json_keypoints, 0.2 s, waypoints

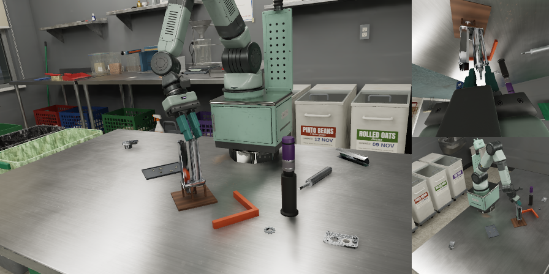R 394 -16 203, 18 44 -88, -92 38 0, 23. Camera 1164 505 480, -81 -50 -29, -50 86 -9
{"arm": {"points": [372.1, -68.9, 308.7, 413.6, -24.5, 203.0, 374.0, -8.1, 203.1]}}

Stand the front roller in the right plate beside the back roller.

{"arm": {"points": [373.1, -69.4, 328.7, 413.6, -24.3, 222.9, 373.9, -8.3, 223.2]}}
